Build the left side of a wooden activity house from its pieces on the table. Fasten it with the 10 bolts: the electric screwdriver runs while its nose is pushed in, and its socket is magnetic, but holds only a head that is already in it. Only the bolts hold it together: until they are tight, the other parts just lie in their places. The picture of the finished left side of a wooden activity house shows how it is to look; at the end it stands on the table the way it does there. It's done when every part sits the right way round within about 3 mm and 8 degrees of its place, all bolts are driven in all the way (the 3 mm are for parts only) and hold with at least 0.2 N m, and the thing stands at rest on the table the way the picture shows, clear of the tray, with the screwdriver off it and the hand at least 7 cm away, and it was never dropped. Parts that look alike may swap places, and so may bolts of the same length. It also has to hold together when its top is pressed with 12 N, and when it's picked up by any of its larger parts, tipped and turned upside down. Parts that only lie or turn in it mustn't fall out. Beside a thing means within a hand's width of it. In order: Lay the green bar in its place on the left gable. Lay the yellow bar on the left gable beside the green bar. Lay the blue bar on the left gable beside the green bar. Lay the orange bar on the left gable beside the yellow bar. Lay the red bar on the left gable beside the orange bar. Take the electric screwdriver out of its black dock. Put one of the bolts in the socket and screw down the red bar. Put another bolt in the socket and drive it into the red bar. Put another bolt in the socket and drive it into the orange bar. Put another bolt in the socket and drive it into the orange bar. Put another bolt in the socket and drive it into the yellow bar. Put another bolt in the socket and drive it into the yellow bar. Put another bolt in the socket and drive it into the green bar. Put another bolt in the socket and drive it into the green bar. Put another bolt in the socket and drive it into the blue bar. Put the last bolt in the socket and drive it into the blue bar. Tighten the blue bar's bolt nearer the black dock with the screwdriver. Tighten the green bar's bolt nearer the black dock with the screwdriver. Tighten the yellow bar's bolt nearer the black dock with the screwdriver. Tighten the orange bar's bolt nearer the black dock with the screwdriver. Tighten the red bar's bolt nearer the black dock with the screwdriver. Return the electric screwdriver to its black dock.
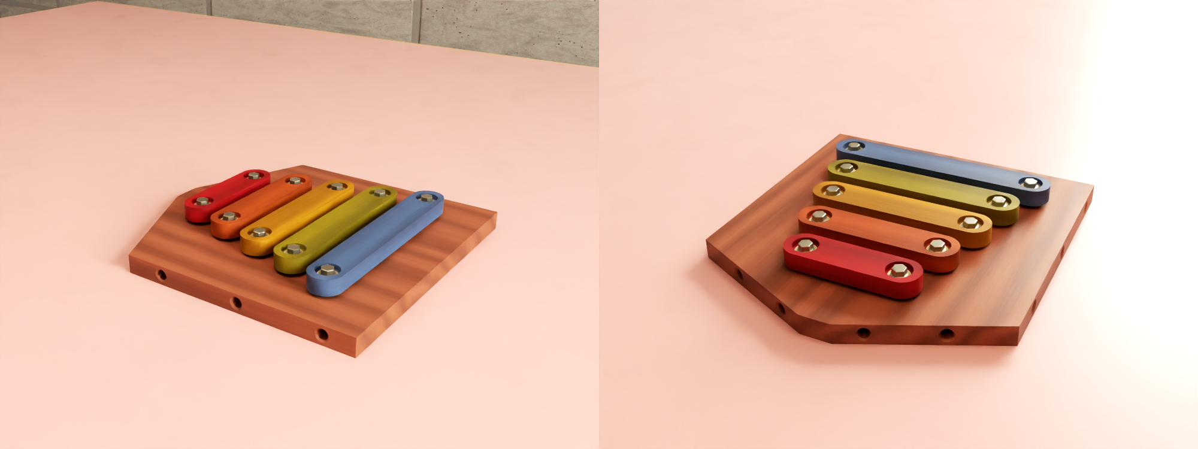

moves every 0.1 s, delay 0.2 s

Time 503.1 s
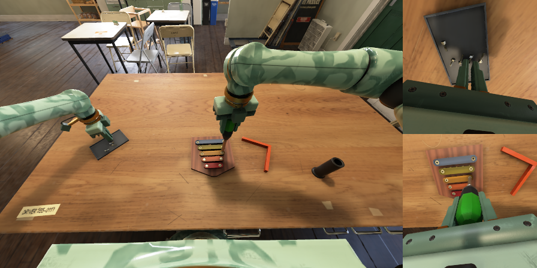C552 R520588320499600501598500518034e590530300 L390629341500600500461500592007e375546275

R500500500 L500506499
R500499501 L500503499
R499498500
R498499498
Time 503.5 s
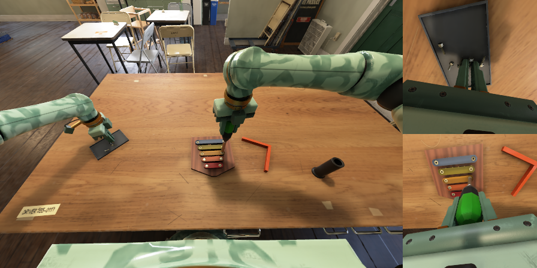C552 R520590321499600501598500518034e590531300 L390632341500600500461500592007e376548276

R499499497 L500501499
R501498498
R502498499
R502499500
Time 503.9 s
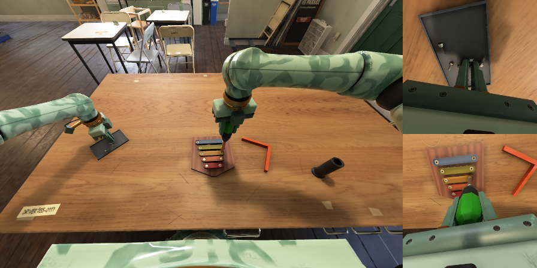C552 R520590320499600501598500518034e590531300 L390632341500600500461500592007e376548276

R501499501
hold
R499499500
hold
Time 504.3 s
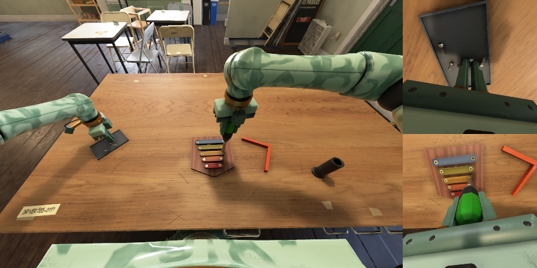C552 R520590320499600501598501518034e590531300 L390632341500600500461500592007e376548276

R499499499
hold
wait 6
R500499500 L500501499500500500493
hold
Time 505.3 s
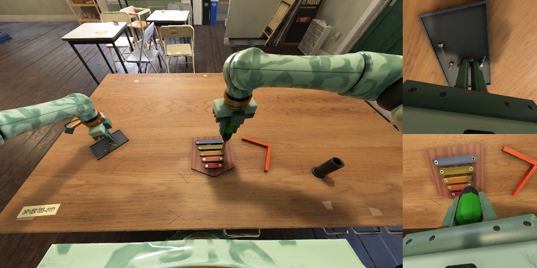C552 R520590320499600501598501518034e590531300 L390632341500600500461500592007e376548276

hold
hold
R500500499
R500501500
R500502500
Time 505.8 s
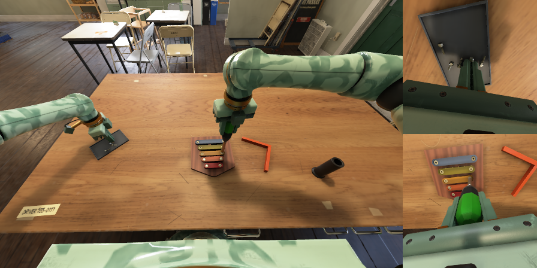C552 R520590321499600501598501518034e590531300 L390632341500600500461500592002e376548276

R500502500
R500502499 L500500499e502497502
R500501499 L500498499
R500501499 L501493499
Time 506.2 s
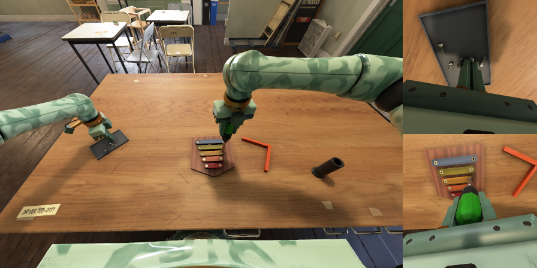C552 R520591321499600501598501518034e590532300 L390632341500600500461500592002e376548276

L501486499
L500482500
L500484500
L501489500
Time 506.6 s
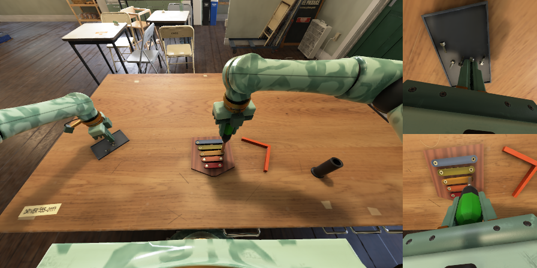C552 R520593321499600501598500518034e590533300 L390630341500600500461500592002e376546276

hold
hold
hold
hold
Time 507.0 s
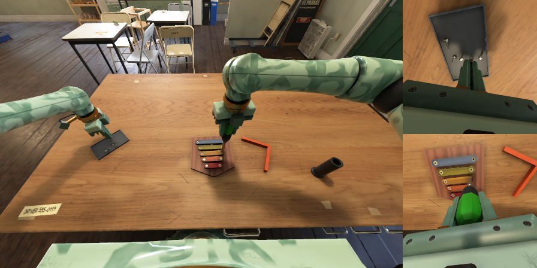C552 R520592321499600501598500518034e590533300 L390625341500600500461500592002e375545275

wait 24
R500501499 L505499498501504499500
R500503499 L513498496503509498500
R500504499 L525498492506516497500
R500504499 L538497489509524496500
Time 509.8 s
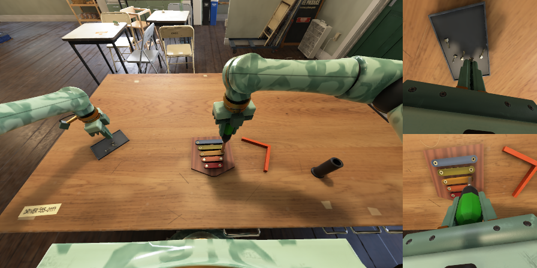C552 R520593321499600501598500518034e590533300 L391625341501600501464499593002e375545275

L546496487512530496500
R501503500 L551496485514533496500
L551496484515533497500
R500502500 L552496484516533499500e496502493
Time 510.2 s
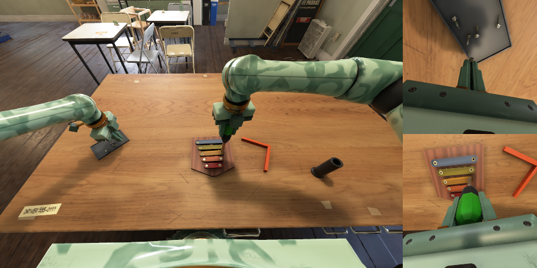C552 R520593321499600502598500518034e590533300 L407624336508599514499486599002e371545270

R499502499 L553495485517533500500
L552495485517532501500
R500502498 L552495484518531503500
L552495484519531504500
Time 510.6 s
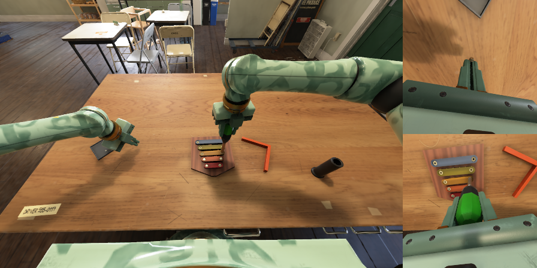C552 R520593321500600501598500518034e590533300 L429622330519594530543465583002e369546266

R501502499 L552495484520530505500
R501502499 L552495485521529506500
R502502499 L551495485522528508500
R501502500 L552495485523527509500
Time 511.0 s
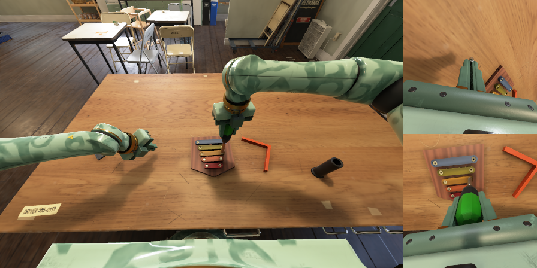C552 R520593321499600502598500518034e590533300 L450620323529585544575451544002e371551268

L552495484524526510500
L551494484525525511500e528523521
R500502500 L550493484525524512500
L551493484526523513500
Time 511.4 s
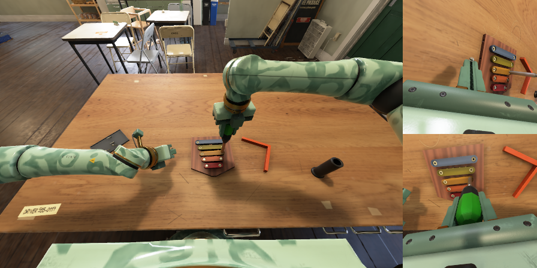C552 R520593321499600501598501518034e590533300 L471618317538573557590456496002e379560275

R499502500 L550494485525520513500
L548495486524518513500
R499501499 L541501493520514511500
R500501498 L532508502514510507500
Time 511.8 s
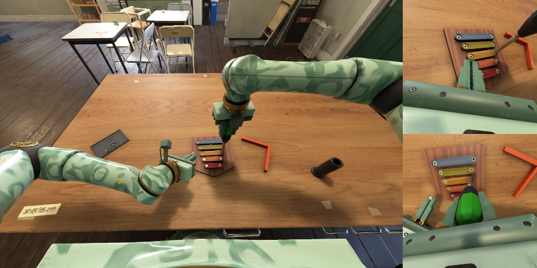C552 R520593321500600501598500518034e590533300 L492616310546558568588483456002e394570284

R501501498 L521513509507505504500
L513516512
R502502499 L507516511e510500504
L504513507
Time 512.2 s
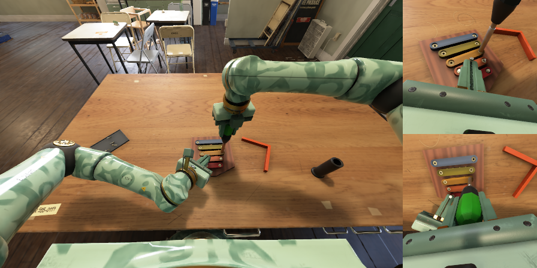C552 R520593321499600502598500518034e590533300 L504619312549550572583500444002e408575288

R501502500 L502509503
R500502500 L501507500500500500500
L500505500
R500502499 L499503500
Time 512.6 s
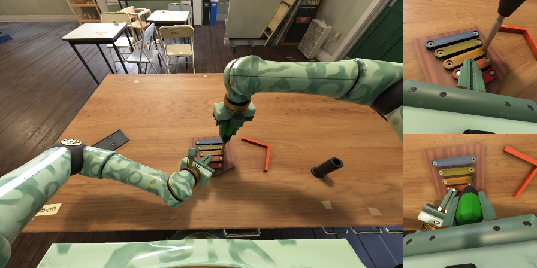C552 R520594321499600501598501518034e590534300 L506625314549550571583500444002e411576289

L499504500
hold
hold
hold
